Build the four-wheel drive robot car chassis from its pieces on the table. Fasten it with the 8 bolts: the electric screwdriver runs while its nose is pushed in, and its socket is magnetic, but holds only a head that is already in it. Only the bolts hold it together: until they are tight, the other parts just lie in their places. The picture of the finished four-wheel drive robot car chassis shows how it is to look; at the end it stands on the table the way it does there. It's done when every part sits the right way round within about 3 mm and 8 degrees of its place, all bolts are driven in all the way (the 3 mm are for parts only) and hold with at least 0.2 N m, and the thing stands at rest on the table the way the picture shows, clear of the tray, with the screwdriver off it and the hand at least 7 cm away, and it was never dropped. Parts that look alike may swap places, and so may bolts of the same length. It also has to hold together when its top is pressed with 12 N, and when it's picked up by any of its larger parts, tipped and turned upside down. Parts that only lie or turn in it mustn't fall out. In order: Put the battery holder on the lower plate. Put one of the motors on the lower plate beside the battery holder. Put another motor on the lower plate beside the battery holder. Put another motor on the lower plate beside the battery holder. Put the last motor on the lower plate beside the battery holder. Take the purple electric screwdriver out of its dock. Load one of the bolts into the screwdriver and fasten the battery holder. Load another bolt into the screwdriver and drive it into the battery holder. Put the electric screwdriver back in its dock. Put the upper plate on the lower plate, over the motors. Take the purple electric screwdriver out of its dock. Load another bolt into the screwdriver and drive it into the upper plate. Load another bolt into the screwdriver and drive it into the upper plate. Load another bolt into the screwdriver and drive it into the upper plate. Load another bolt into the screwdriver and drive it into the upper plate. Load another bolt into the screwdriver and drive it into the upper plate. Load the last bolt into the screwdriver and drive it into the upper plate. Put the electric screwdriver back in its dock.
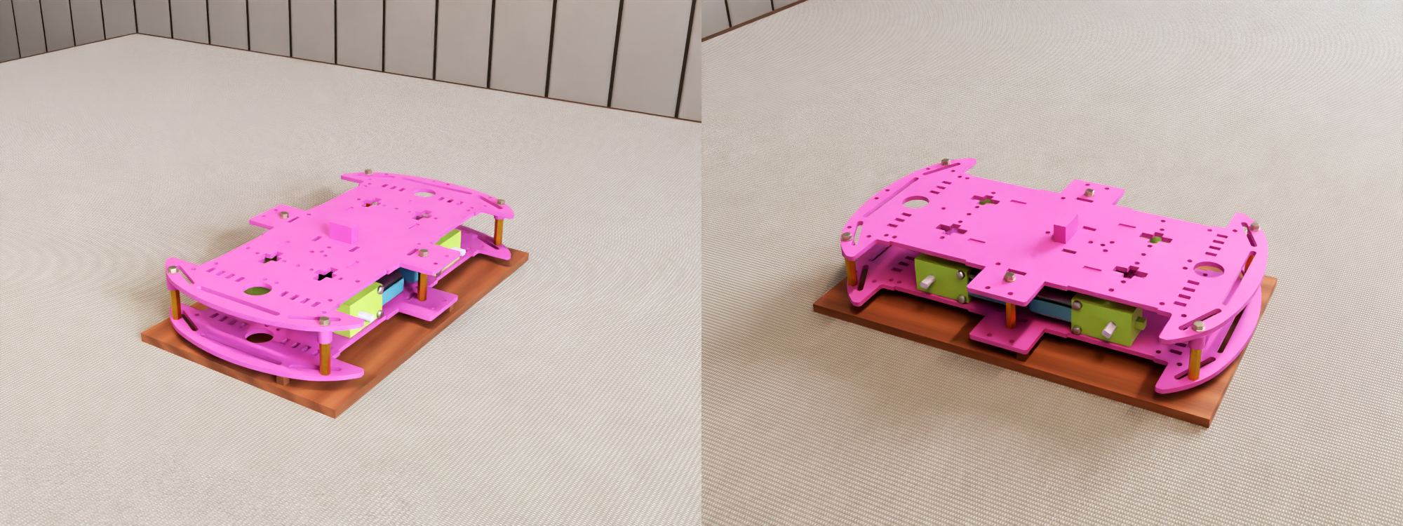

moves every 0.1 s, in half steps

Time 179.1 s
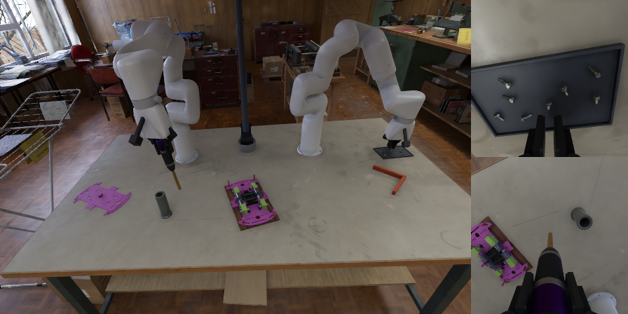C533 R434602424510599500407509536031e425539530 L681672513503598520401500512009e601543507

R609506487501500486500
R606506489501500484500
R607506487501500484500
R605510487503500484500
R606514489503500484500
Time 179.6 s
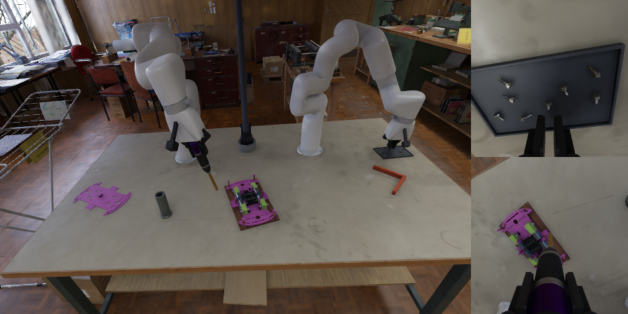C533 R460605421522597502409520537031e423539523 L681672513503598520401500512009e601543507

R606512491501500484500
R612510493501500484500
R610508491501502484500
R605508487501502484500
R605508483501500484500
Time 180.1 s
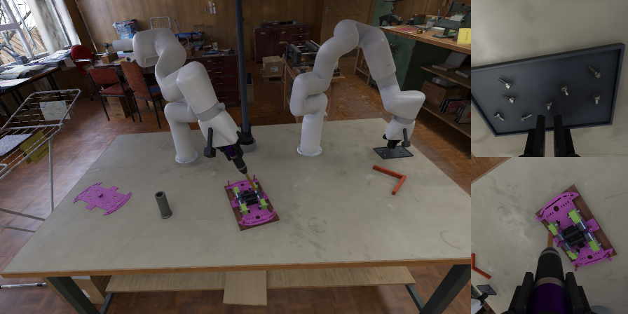C533 R492608418537593505413533538031e422541512 L681672513503598520401500512009e601543507

R605506481501500486500e496520436
R607504481501500484500
R603504485501500484500
R591504488499500486500
R572506493499500490500
